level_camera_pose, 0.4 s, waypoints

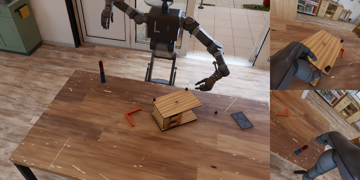R -209 819 1638, 0 100 0, -26 0 -97, 96, tips 15 -12 123, 21 106 124, 4 106 125, -13 107 122, -28 104 102. L 443 1085 1187, -79 58 21, 26 0 97, 15, tips 15 -25 125, 15 -68 125, 7 -44 74, -10 -40 66, -21 -39 59. Base. Camera 2065, -1 69 73, 100 1 0
R448705659500600500474500403096t500500500i500500500m500500500r500500500l500500500 L611771547421558521526500597015t500500500i500500500m500500500r500500500l500500500 B500500500

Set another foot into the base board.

R448705660500600500474500403096 L632787544433573489484500599015
